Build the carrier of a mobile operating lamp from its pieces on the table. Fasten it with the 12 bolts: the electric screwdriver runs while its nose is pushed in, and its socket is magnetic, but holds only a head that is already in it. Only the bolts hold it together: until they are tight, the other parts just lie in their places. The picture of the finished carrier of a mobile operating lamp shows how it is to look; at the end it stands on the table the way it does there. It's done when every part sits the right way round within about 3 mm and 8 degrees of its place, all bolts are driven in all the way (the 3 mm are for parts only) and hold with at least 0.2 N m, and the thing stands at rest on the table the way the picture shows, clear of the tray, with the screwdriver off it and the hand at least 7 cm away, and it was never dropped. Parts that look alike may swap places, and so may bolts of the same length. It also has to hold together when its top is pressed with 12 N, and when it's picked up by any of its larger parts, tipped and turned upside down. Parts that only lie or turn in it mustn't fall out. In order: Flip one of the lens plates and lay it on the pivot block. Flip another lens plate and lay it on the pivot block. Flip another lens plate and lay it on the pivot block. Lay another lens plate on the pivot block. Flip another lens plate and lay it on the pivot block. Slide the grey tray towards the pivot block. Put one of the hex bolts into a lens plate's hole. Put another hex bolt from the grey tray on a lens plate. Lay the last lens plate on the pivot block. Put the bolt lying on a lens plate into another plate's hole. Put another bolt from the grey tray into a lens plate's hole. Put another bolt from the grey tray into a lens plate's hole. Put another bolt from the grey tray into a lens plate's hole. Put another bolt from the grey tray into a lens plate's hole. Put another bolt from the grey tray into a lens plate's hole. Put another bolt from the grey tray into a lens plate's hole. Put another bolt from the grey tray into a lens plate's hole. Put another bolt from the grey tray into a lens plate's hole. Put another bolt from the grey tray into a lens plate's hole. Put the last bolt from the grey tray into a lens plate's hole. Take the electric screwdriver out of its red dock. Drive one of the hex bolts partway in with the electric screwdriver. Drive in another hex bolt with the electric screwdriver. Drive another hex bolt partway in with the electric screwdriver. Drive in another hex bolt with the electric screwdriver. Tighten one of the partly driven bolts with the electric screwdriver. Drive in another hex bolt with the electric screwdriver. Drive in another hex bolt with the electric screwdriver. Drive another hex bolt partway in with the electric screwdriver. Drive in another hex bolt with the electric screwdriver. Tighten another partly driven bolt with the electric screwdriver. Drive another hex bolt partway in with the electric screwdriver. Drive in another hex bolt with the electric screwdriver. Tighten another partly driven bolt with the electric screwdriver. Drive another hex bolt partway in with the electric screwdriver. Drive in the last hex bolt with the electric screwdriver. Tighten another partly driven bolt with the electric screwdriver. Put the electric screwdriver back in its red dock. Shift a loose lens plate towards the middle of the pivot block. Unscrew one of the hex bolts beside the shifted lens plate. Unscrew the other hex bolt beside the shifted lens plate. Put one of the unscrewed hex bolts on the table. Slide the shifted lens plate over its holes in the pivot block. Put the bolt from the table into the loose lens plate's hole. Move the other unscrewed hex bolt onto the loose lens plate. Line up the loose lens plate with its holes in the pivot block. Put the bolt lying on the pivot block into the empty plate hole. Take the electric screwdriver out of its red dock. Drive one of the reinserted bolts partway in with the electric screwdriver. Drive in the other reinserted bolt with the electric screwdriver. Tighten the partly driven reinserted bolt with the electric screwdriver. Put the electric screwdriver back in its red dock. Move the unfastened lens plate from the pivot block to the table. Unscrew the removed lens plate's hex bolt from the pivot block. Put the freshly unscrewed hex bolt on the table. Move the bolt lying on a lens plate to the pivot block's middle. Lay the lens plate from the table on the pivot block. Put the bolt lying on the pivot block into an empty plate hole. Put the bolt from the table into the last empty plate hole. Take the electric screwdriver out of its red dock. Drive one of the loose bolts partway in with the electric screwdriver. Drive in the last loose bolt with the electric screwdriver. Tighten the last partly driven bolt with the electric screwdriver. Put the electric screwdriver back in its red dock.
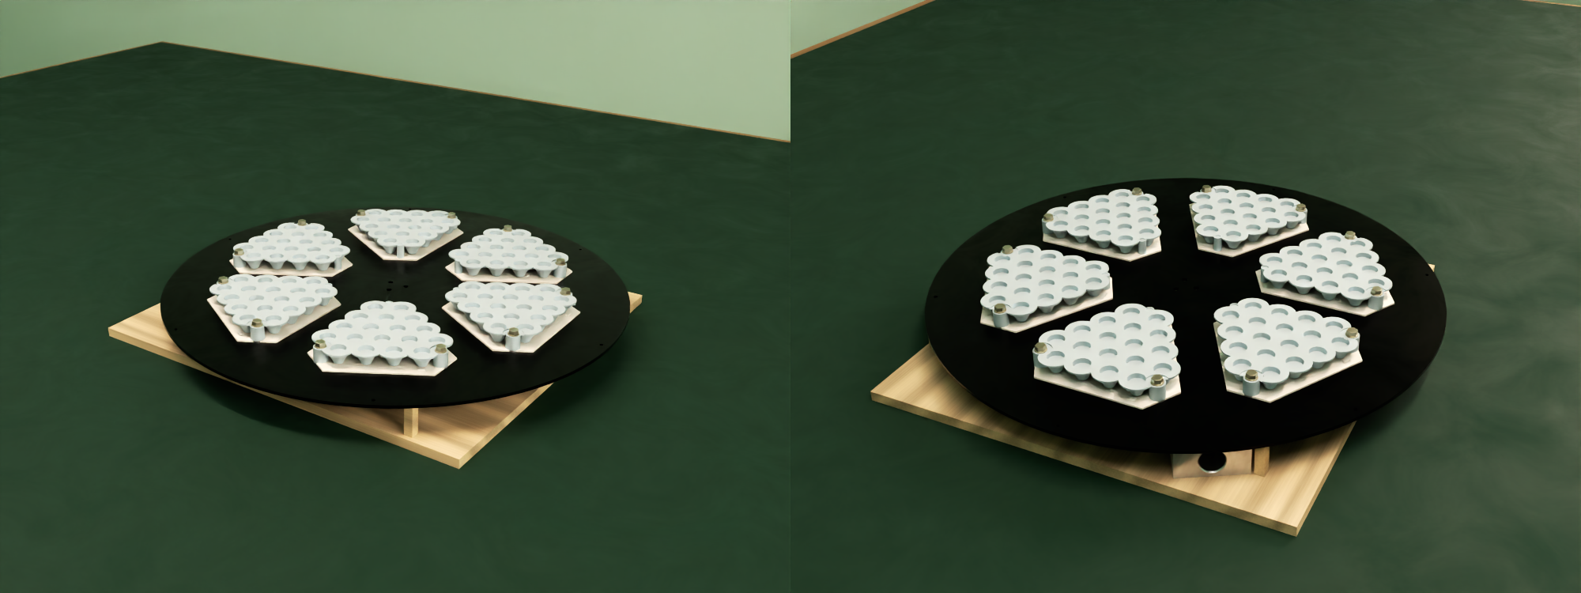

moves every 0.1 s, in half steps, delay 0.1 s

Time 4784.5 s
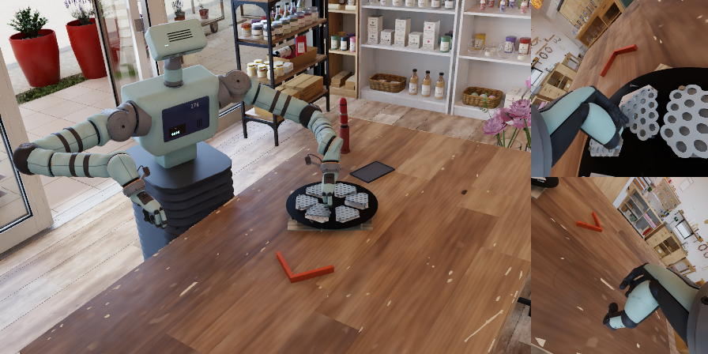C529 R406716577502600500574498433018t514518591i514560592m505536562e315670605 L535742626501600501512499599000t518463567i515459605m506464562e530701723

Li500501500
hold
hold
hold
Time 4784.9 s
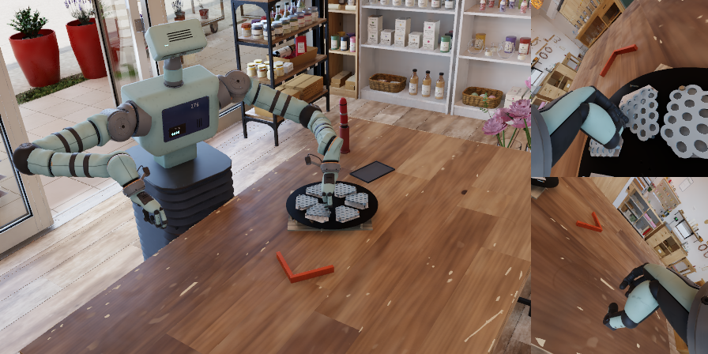C529 R406716576502600500574498433018t514518591i514560592m505536562e315670605 L535742626501600501512499599000t518463567i514460605m506464562e530701723

hold
hold
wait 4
Li500499500
hold
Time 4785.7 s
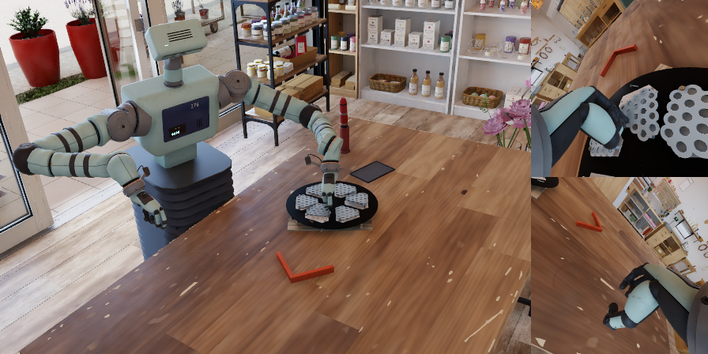C529 R406716577502600500574498433018t514518591i514560592m505536562e315670605 L535742626501600501512499599000t518463567i515460604m506464562e530701723

Li500501500
Li499498501
hold
Li500501500
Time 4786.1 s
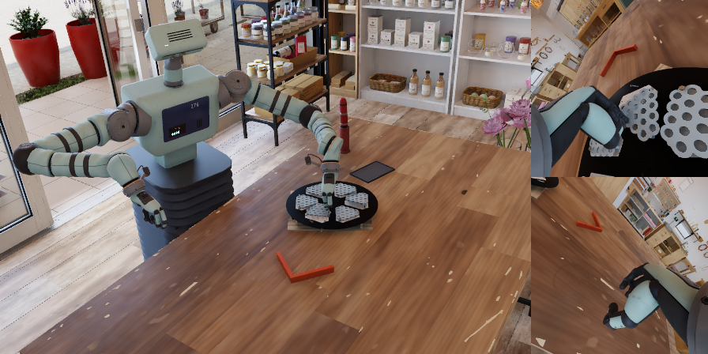C529 R406716577502600500574498433018t514518591i514560592m505536562e315670605 L535742626501600501512499599000t518463567i514459605m506464562e530701723

Li500500499
Li500501500
Li500501500
Li500500501
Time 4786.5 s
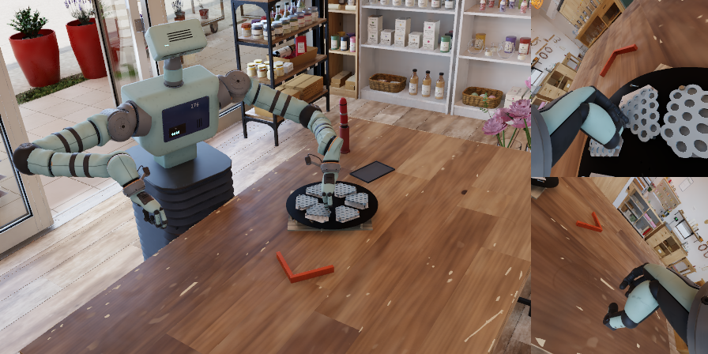C529 R406716577502600500574498433018t514518591i514560592m505536562e315670605 L535742626501600501512499599000t518463567i515461604m506464562e530701723

hold
Li500499500
Li500499500
Li500501500
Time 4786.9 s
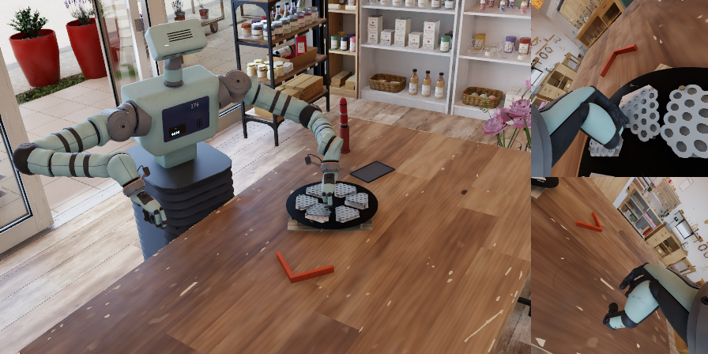C529 R406716577502600500574498433018t514518591i514560592m505536562e315670605 L535742626501600501512499599000t518463567i515460604m506464562e530701723

Li500499500
hold
hold
hold
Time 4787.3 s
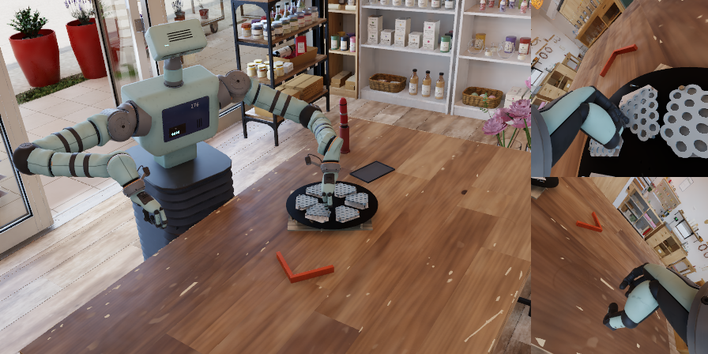C529 R406716577502600500574498433018t514518591i514560592m505536562e315670605 L535742626501600501512499599000t518463567i515462604m506464562e530701723

Li500499500
hold
L499496501i500499500
Li499497501
hold
L500496500
L499496499i500499500
Li500499500
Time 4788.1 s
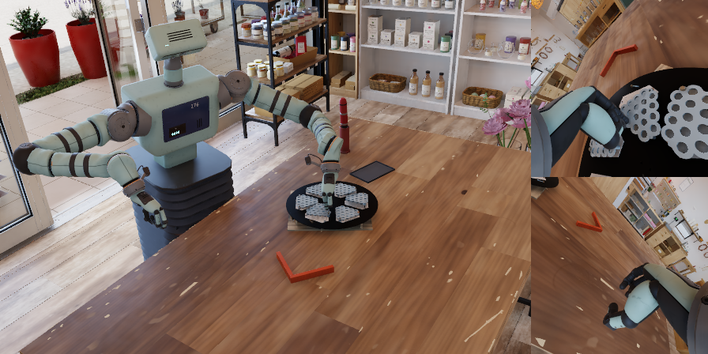C529 R406716577502600500574498433018t514518591i514560592m505536562e315670605 L535742625501600501512499599000t518463567i515461604m506464562e530701722

L499496499
Li500499501
L499498499
hold
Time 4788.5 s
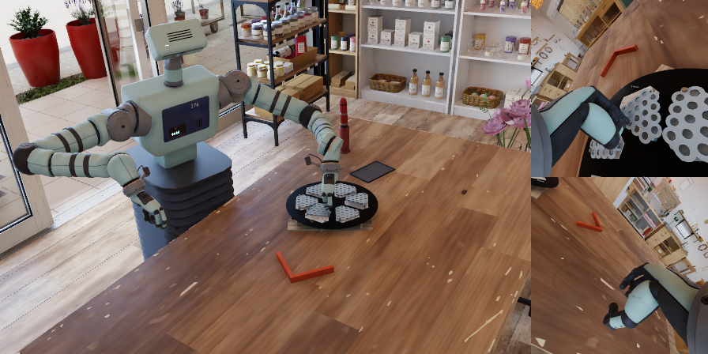C529 R406716577502600500574498433018t514518591i514560592m505536562e315670605 L535742625501600501512499599000t518463567i515461604m506464562e530701722

L499496499i499498501
hold
L499498499
hold
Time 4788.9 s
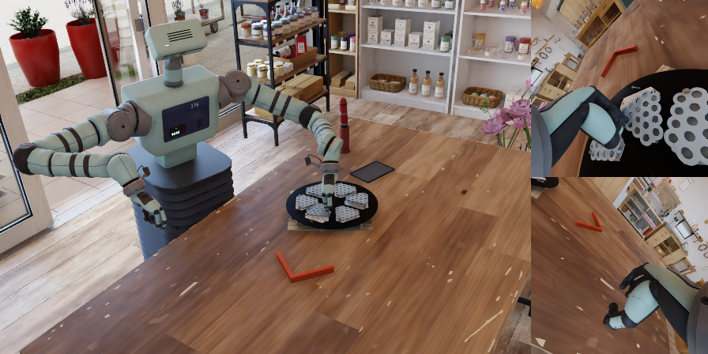C529 R406716577502600500574498433018t514518591i514560592m505536562e315670605 L535742624501600501512499599000t518463567i514460605m506464562e530701721

L499498499
L499498499i500499500
hold
L501496499
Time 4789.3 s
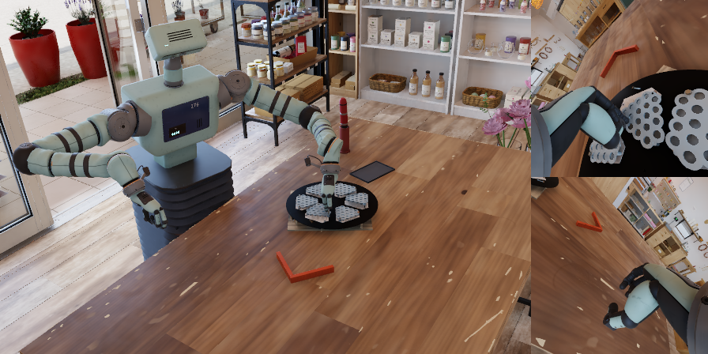C529 R406716577502600500574498433018t514518591i514560592m505536562e315670605 L535742624501600501512499599000t518463567i515462604m506464562e529701720

L501496499
L499498499i500499500
hold
Li500499500
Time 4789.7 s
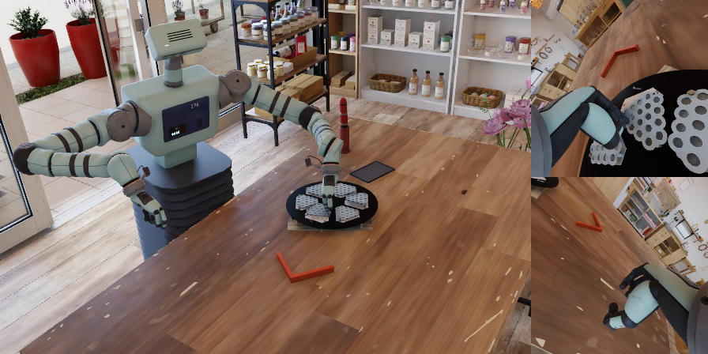C529 R406716577502600500574498433018t514518591i514560592m505536562e315670605 L535742623501600501512499599000t518463568i515463603m506464562e529701720

Li500499500
hold
Li500499500
hold
Li500499500
hold
hold
hold
Li500499500
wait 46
L500496503
L500492503
L500490503
L499486501
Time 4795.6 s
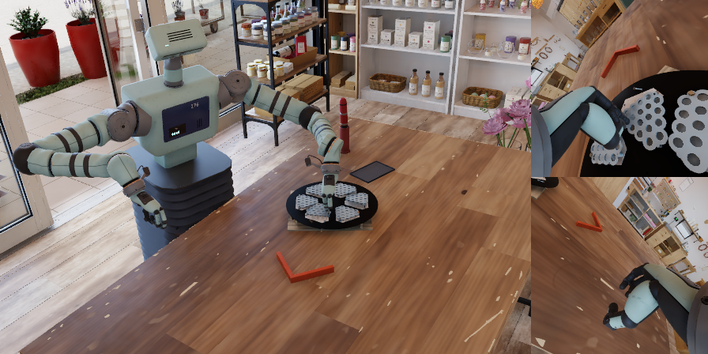C529 R406716577502600500574498433018t514518591i514560592m505536562e315670605 L535741623501600501512499599000t517464568i515463603m506464562e529701720

L499482501
L500476503
L500470500
L500470489
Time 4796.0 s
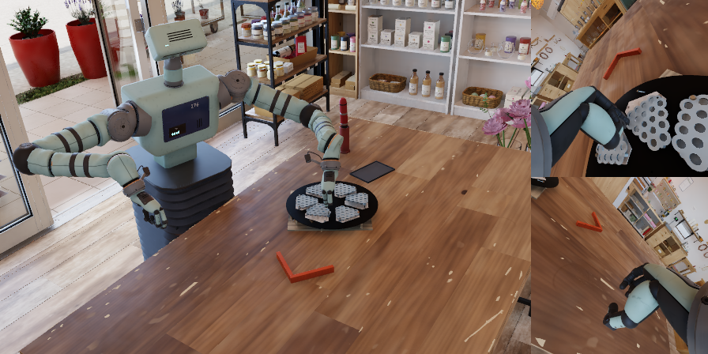C529 R406716577502600500574498433018t514518591i514560592m505536562e315670605 L535736623501600501512499599000t517464568i515463603m506464562e530698720

L502474479
L502480476
L499484482
L499490493
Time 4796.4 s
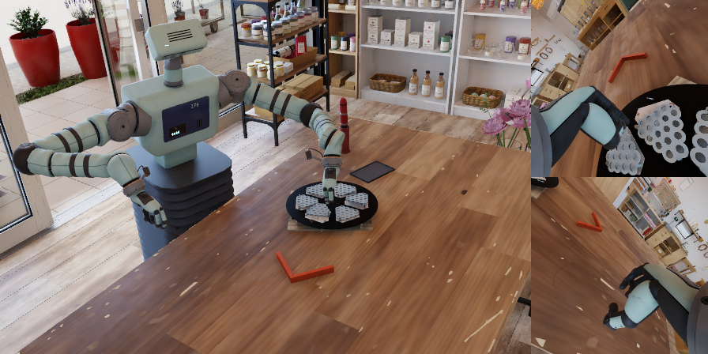C529 R406716576502600500574498433018t514518591i514560592m505536562e315670605 L535732618501600501512499599000t517464568i515463603m506464562e530696714

L500494500
hold
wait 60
L500498503
L503500509
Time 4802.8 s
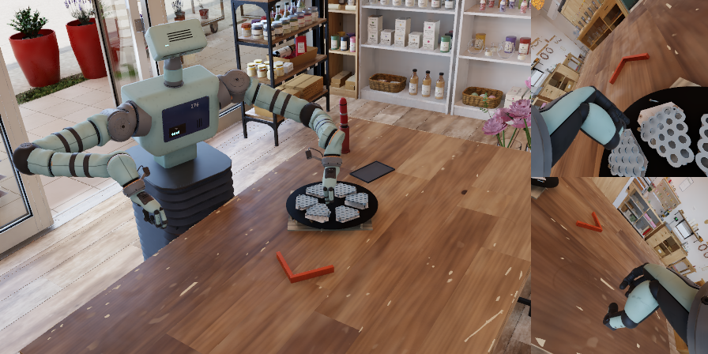C529 R406716577502600500574498433018t514518591i514560592m505536562e315670605 L535732617501600501512499599000t517464568i515463603m506464562e530696714

L505504517
L510510524
L514514531
L514516531
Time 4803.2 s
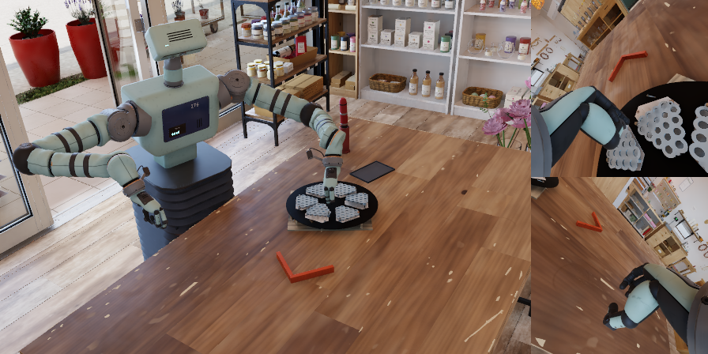C529 R406716577502600500574498433018t514518591i514560592m505536562e315670605 L537734621501600501512499599000t517464568i515463603m506464562e531697719

L511516523
L507516513
L501516504
L499514501
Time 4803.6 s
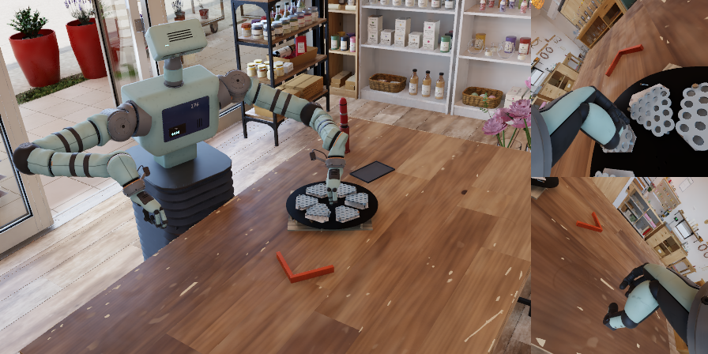C529 R406716577502600500574498433018t514518591i514560592m505536562e315670605 L539738625501600501512499599000t517464568i515463603m506464562e530699721

L499510501
L500504503
hold
hold
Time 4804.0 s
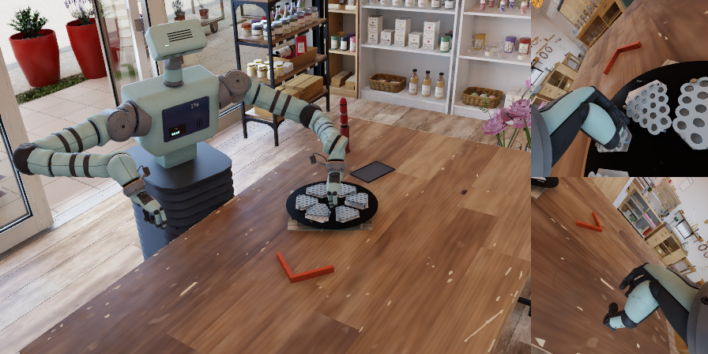C529 R406716577502600500574498433018t514518591i514560592m505536562e315670605 L539741625501600501512499599000t517464568i515463603m506464562e530700721

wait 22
L499498501
L500500503
L500502503
L500502503
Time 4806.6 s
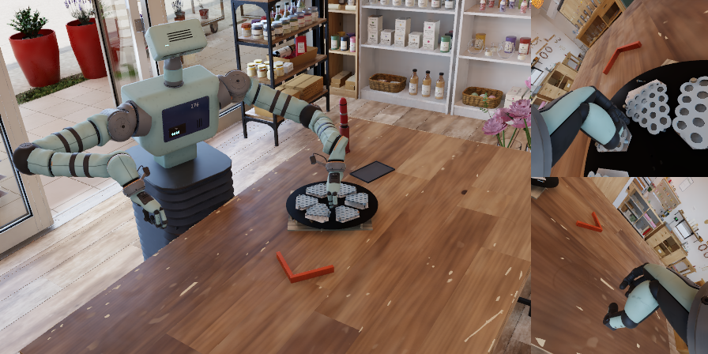C529 R406716577502600500574498433018t514518591i514560592m505536562e315670605 L540741625501600501512499599000t517464568i515463603m506464562e530700721

L500502503
hold
L499500501
L499500501
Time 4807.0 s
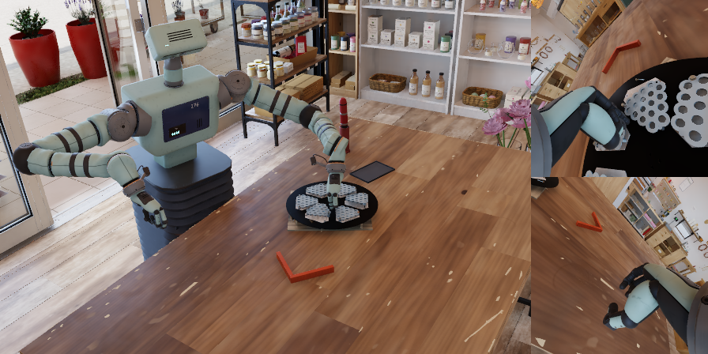C529 R406716577502600500574498433018t514518591i514560592m505536562e315670605 L540742625501600501512499599000t517464568i515463603m506464562e530701721

L500500503
L500500503
L500500503
L500500503
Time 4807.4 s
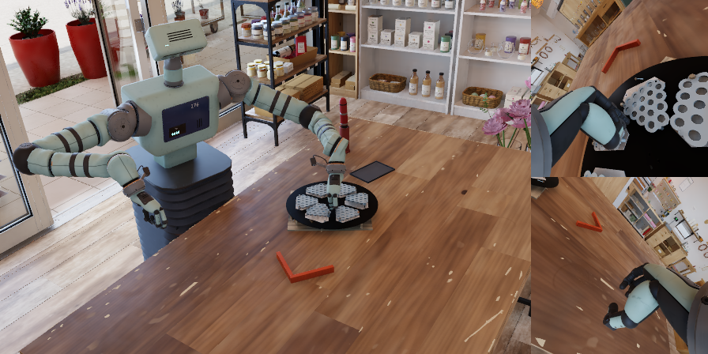C529 R406716577502600500574498433018t514518591i514560592m505536562e315670605 L540743625501600501512499599000t517464568i515463603m506464562e530701721

hold
L499498501
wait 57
L500498503
hold
L497498503
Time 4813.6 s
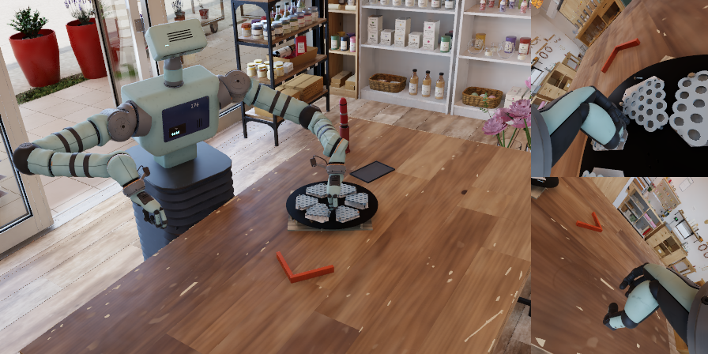C529 R406716577502600500574498433018t514518591i514560592m505536562e315670605 L540743625501600501512499599000t517464568i515463603m506464562e529701721

hold
L496498501
L496498501
L497498500
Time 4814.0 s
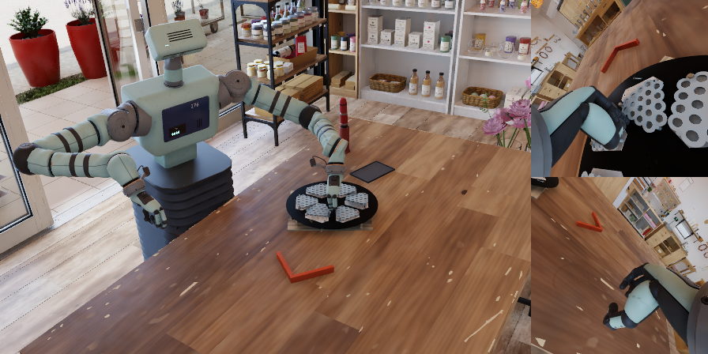C529 R406716577502600500574498433018t514518591i514560592m505536562e315670605 L539744625501600501512499599000t517464568i515463603m506464562e529701722

L497496500
L497496500
L499496499
Li499494502
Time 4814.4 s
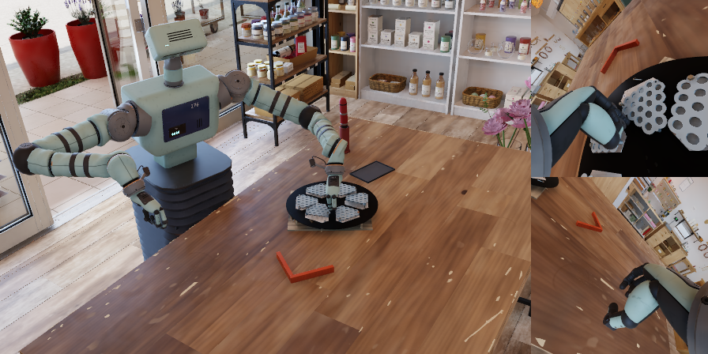C529 R406716577502600500574498433018t514518591i514560592m505536562e315670605 L539744625501600501512499599000t518463568i516465603m506464562e529701721

L500496497
hold
L500498500i499497501
L500498500
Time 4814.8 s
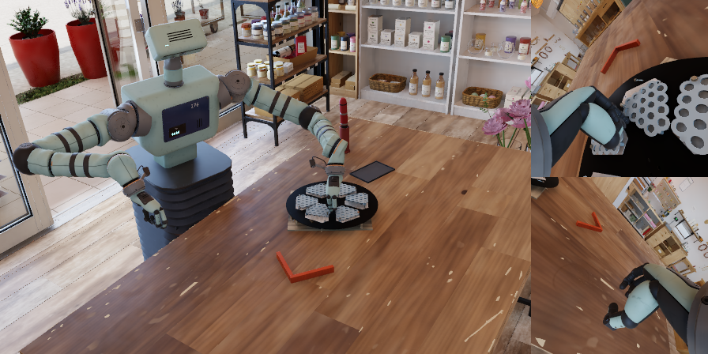C529 R406716577502600500574498433018t514518591i514560592m505536562e315670605 L539744624501600501512499599000t518463567i515462604m506464562e529701720

L499496499
L499496499
L499496499
L499496499
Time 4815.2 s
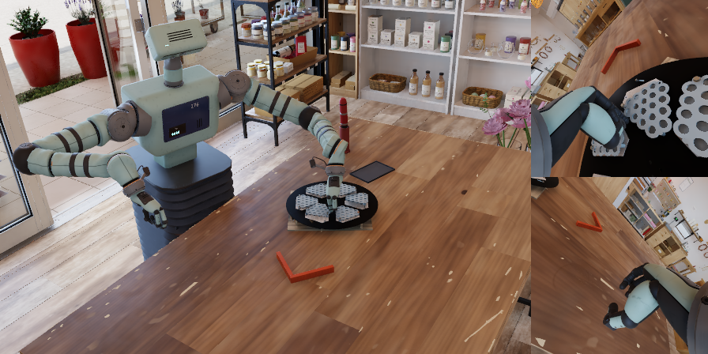C529 R406716577502600500574498433018t514518591i514560592m505536562e315670605 L539743623501600501512499599000t518463567i515461604m506464562e529701719

hold
L500496500
L500496500
L499498499
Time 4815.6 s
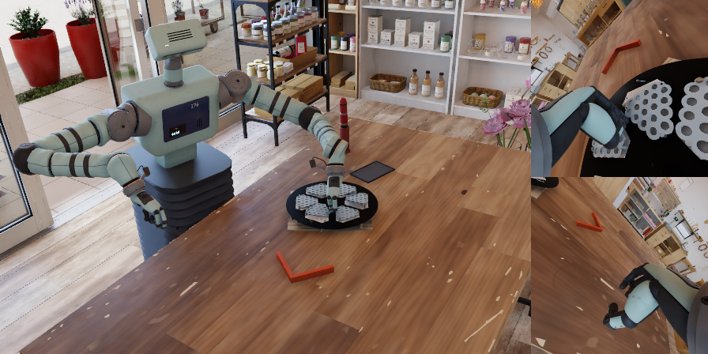C529 R406716577502600500574498433018t514518591i514560592m505536562e315670605 L539743623501600501512499599000t518463567i515461604m506464562e529701719

L499498499
hold
L500496500
hold
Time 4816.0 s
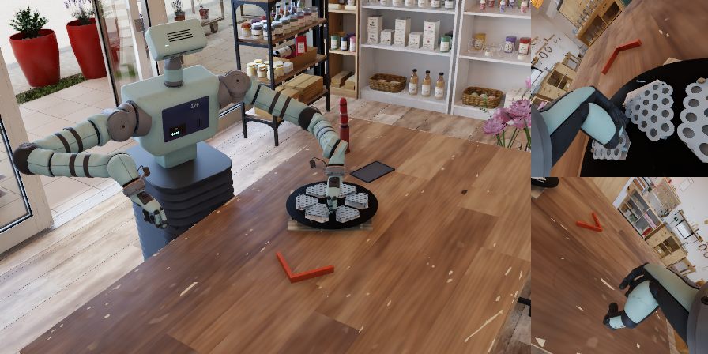C529 R406716577502600500574498433018t514518591i514560592m505536562e315670605 L539743622501600501512499599000t518463567i515461604m506464562e529701718

L500498500
hold
hold
L499496501
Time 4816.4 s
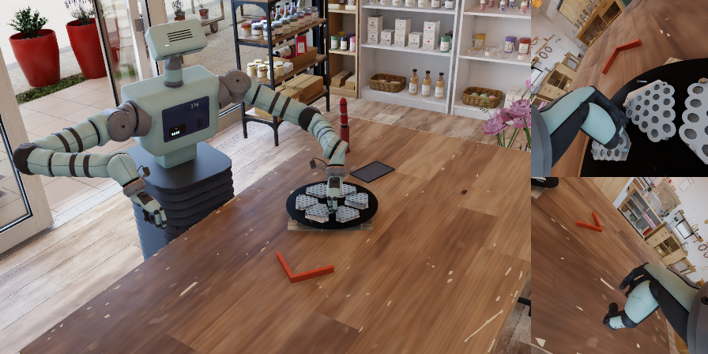C529 R406716577502600500574498433018t514518591i514560592m505536562e315670605 L539743622501600501512499599000t518463567i515461604m506464562e529701718

hold
hold
hold
hold
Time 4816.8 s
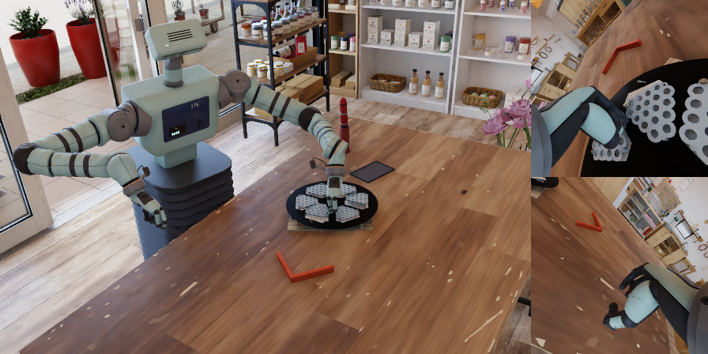C529 R406716577502600500574498433018t514518591i514560592m505536562e315670605 L539743622501600501512499599000t518463567i515461604m506464562e529701718

hold
hold
hold
hold
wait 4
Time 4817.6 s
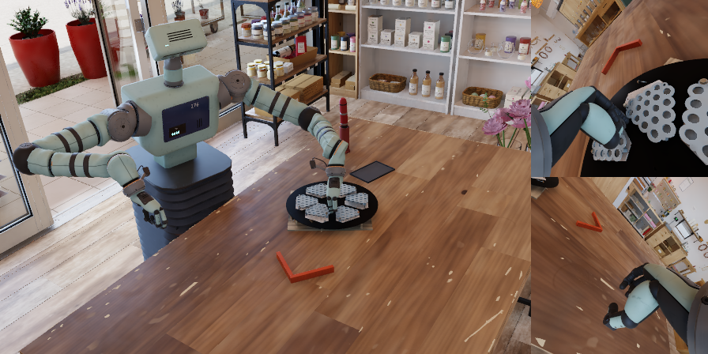C529 R406716577502600500574498433018t514518591i514560592m505536562e315670605 L539743622501600501512499599000t518463567i515461604m506464562e529701718

hold
hold
hold
hold
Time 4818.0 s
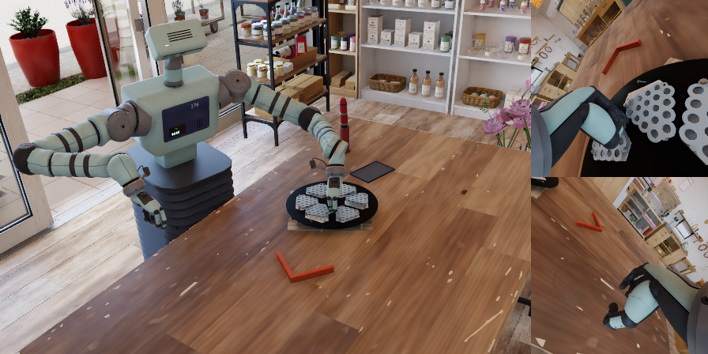C529 R406716577502600500574498433018t514518591i514560592m505536562e315670605 L539743622501600501512499599000t518463567i515461604m506464562e529701718

hold
hold
hold
hold
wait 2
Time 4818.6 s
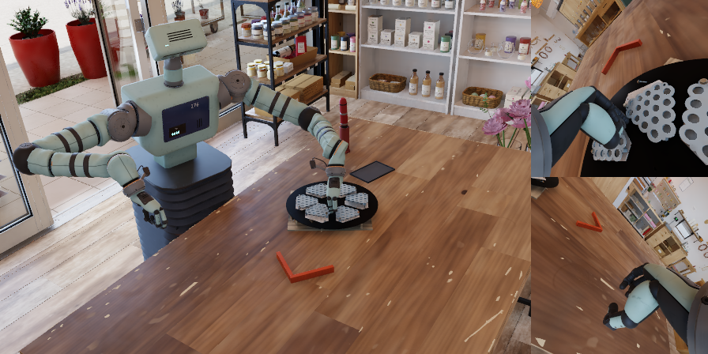C529 R406716577502600500574498433018t514518591i514560592m505536562e315670605 L539743622501600501512499599000t518463567i515461604m506464562e529701718

hold
hold
hold
hold
hold
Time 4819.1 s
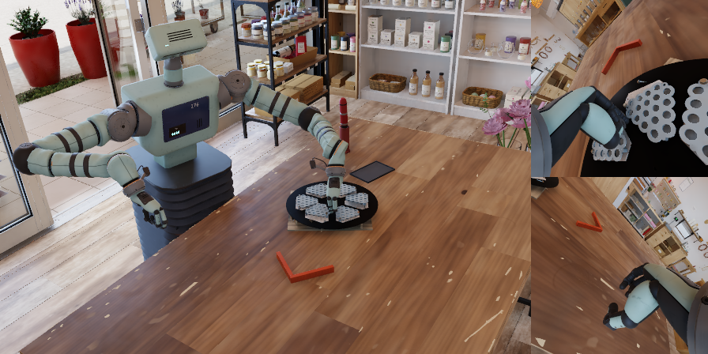C529 R406716577502600500574498433018t514518591i514560592m505536562e315670605 L539743622501600501512499599000t518463567i515461604m506464562e529701718

hold
hold
hold
hold
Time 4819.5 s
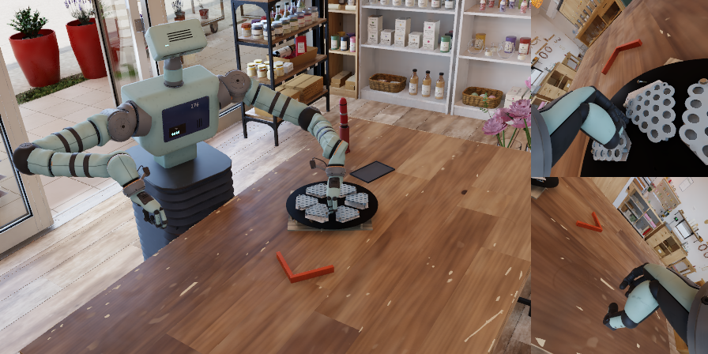C529 R406716577502600500574498433018t514518591i514560592m505536562e315670605 L539743622501600501512499599000t518463567i515461604m506464562e529701718

hold
hold
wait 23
L500496503
L501494501
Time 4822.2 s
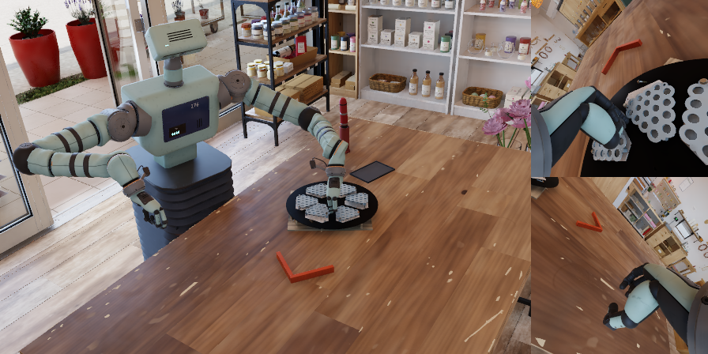C529 R406716577502600500574498433018t514518591i514560592m505536562e315670605 L539743622501600501512499599000t518463567i515461604m506464562e529701718

L501488501
L501482501
L500474503
L499468501
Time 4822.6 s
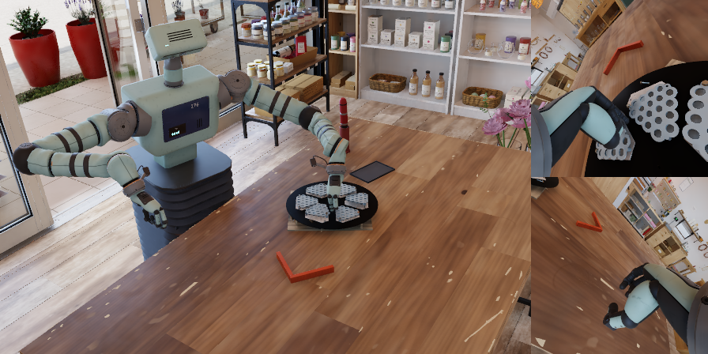C529 R406716577502600500574498433018t514518591i514560592m505536562e315670605 L539740622501600501512499599000t518463567i515461604m506464562e530700718

L491470506500492500500
L483476511500482500500
L474484514500474500500
L470488515500468500500
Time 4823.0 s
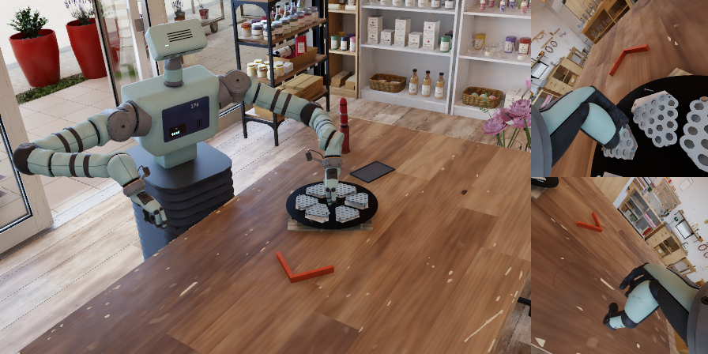C529 R406716577502600500574498433018t514518591i514560592m505536562e315670605 L536735623501600501499499600000t518463567i515461604m506464562e531697721

L469488517500466500500
L467488518500466500500
L473490515499470501500
L477492511499478501500
